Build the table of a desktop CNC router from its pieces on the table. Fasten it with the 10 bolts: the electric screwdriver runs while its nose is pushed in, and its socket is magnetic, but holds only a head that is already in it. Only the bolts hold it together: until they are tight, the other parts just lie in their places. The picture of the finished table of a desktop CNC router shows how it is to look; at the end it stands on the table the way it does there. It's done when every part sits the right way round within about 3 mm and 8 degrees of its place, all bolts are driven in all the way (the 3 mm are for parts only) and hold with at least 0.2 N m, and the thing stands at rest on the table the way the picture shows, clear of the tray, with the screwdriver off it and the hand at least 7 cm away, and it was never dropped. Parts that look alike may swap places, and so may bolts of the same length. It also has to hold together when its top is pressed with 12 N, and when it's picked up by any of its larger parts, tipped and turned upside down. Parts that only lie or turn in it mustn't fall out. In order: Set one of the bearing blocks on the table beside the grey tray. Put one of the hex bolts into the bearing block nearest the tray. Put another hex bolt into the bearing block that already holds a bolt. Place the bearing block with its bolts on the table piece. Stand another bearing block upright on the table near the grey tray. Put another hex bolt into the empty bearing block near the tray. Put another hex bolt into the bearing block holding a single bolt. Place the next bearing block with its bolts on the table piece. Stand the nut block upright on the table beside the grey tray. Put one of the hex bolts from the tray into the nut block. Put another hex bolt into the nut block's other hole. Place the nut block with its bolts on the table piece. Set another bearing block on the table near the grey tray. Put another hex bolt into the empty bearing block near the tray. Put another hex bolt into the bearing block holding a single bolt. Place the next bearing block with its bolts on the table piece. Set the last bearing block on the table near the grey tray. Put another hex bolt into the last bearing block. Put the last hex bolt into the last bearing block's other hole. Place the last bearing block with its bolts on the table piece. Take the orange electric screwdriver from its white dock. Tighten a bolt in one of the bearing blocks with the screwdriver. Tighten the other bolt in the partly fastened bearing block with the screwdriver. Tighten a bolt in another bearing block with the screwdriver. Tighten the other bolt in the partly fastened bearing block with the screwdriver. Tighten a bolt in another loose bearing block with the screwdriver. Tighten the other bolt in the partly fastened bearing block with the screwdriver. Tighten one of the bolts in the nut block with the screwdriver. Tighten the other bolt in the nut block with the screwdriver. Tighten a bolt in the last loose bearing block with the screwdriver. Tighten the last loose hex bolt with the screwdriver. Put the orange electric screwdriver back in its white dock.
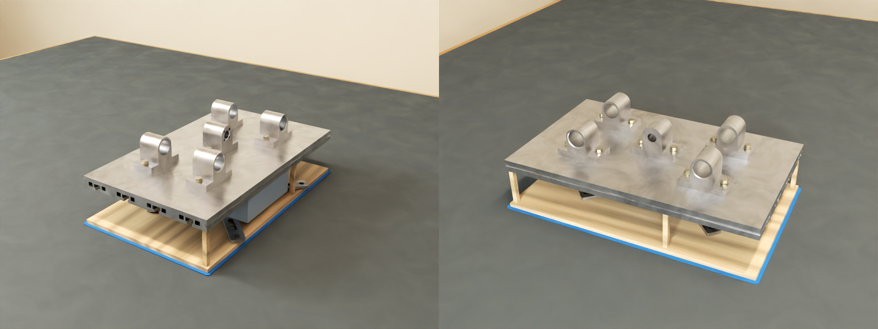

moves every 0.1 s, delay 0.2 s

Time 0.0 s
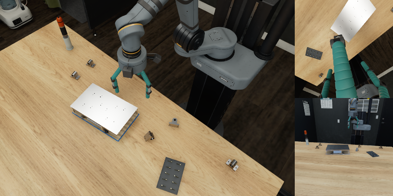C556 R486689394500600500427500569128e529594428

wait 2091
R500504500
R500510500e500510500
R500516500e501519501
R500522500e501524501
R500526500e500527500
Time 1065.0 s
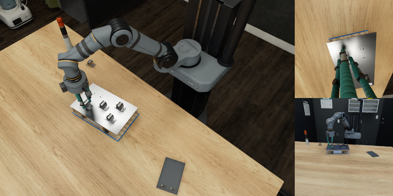C556 R420747415500600500506500600034e472653434

hold
hold
hold
hold
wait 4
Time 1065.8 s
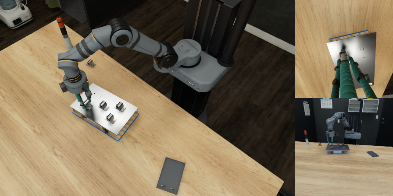C556 R420747415500600500506500600034e472653434

hold
hold
hold
hold
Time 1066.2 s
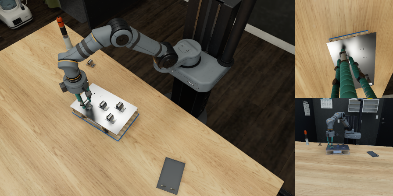C556 R420747415500600500506500600034e472653434

hold
hold
hold
hold
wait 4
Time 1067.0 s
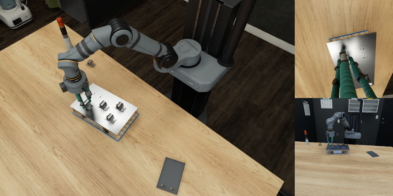C556 R420747415500600500506500600034e472653434

hold
hold
hold
hold
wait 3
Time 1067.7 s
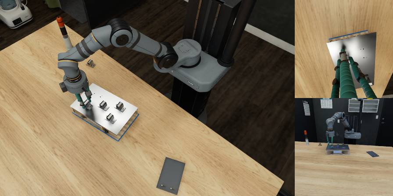C556 R420747415500600500506500600034e472653434

hold
hold
hold
hold
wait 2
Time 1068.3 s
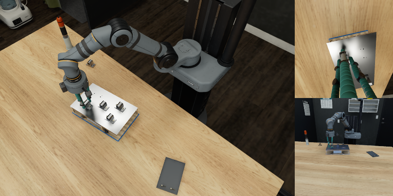C556 R420747415500600500506500600034e472653434

hold
hold
hold
hold
hold
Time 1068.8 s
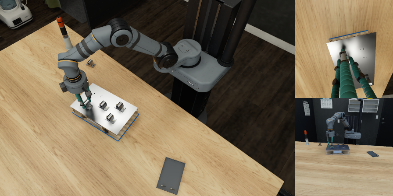C556 R420747415500600500506500600034e472653434

hold
hold
hold
hold
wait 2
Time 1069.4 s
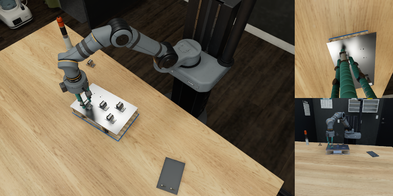C556 R420747415500600500506500600034e472653434

hold
hold
hold
hold
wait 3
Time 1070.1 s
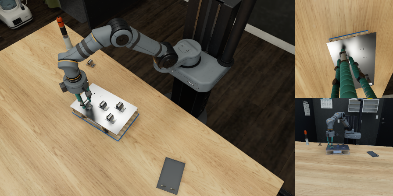C556 R420747415500600500506500600034e472653434

hold
hold
hold
hold
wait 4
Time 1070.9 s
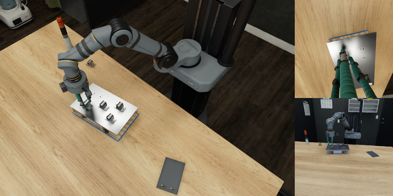C556 R420747415500600500506500600034e472653434

hold
hold
hold
hold
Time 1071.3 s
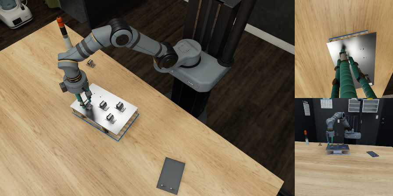C556 R420747415500600500506500600034e472653434

hold
hold
hold
hold
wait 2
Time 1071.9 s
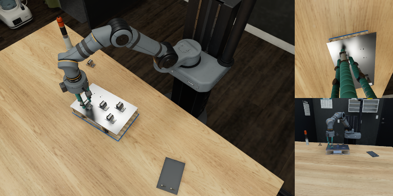C556 R420747415500600500506500600034e472653434

hold
hold
hold
hold
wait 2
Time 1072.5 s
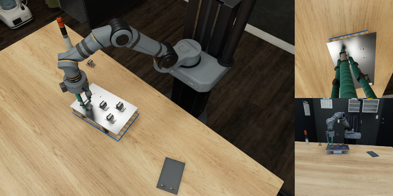C556 R420747415500600500506500600034e472653434

hold
hold
hold
hold
